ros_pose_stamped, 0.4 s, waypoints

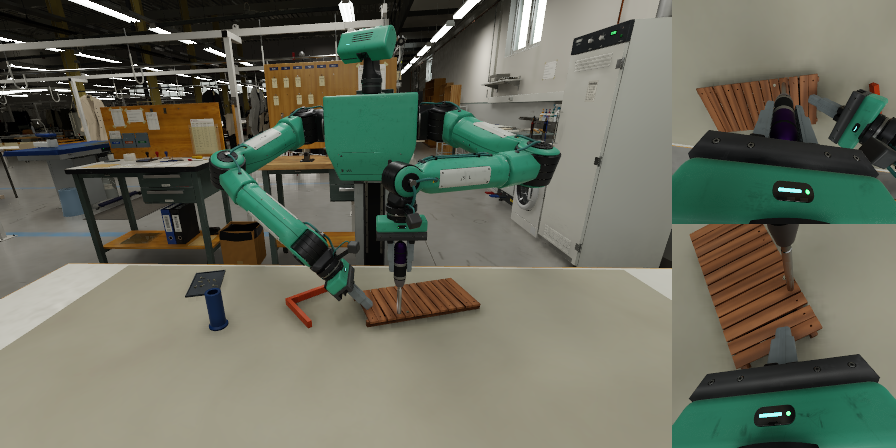R 591 38 37, -7 67 -74, 100 10 0, 0. L 604 119 156, 0 1 -100, 10 -99 -1, 29. Base. Camera 1316 118 515, -92 -20 -33, -19 98 -4
right_pose: {position: {x: 0.5914, y: 0.0379, z: 0.0370}, orientation: {x: -0.626, y: -0.692, z: -0.242, w: 0.266}}
right_gripper: {position: 0.0000}
left_pose: {position: {x: 0.6038, y: 0.1187, z: 0.1563}, orientation: {x: -0.999, y: -0.052, z: -0.001, w: 0.004}}
left_gripper: {position: 0.0294}
base: {forward: 0.0000, left: 0.0000, turn_left: 0.000}

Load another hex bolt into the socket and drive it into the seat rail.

right_pose: {position: {x: 0.5909, y: 0.0379, z: 0.0321}, orientation: {x: -0.626, y: -0.694, z: -0.238, w: 0.265}}
right_gripper: {position: 0.0035}
left_pose: {position: {x: 0.6035, y: 0.1188, z: 0.1501}, orientation: {x: -0.999, y: -0.052, z: 0.001, w: 0.003}}
left_gripper: {position: 0.0003}
base: {forward: 0.0000, left: 0.0001, turn_left: 0.000}
